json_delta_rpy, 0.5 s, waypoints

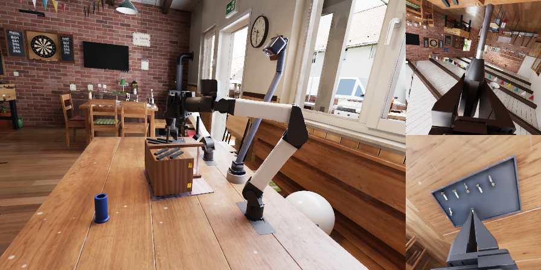R 199 -738 16, -2 -9 -100, 25 97 -9, 2. L 366 62 343, 78 -62 -9, 62 79 -2, 34. Camera 474 923 483, -28 -93 -24, -96 27 7

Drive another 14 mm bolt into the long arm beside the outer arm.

{"right": {"position": {"x": -0.1, "y": 1.2, "z": 1.9}, "rotation": {"roll": 0.3, "pitch": 0.2, "yaw": -0.1}, "grip": 0.00}, "left": {"position": {"x": -0.8, "y": -0.6, "z": -1.1}, "rotation": {"roll": 0.6, "pitch": 0.6, "yaw": -0.3}, "grip": 0.30}}
